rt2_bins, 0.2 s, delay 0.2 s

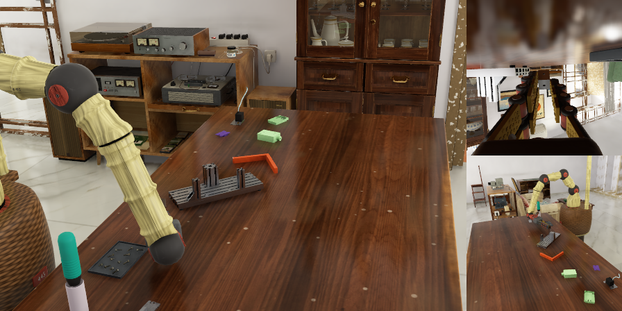R 452 223 40, -47 84 -26, -87 -49 -1, 17. Base. Camera 1079 -1019 809, -28 88 -39, 96 29 -4

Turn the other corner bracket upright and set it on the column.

0 128 128 128 128 128 128 235 128 128 128
